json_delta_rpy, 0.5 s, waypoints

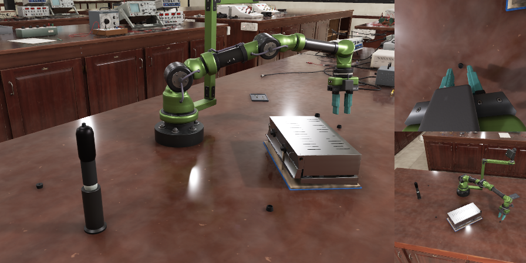R 400 453 68, 12 -12 -99, -71 -71 0, 34. Camera 789 -906 479, -58 74 -35, 79 62 0

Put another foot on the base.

{"arm": {"position": {"x": 3.6, "y": -2.2, "z": -52.3}}}
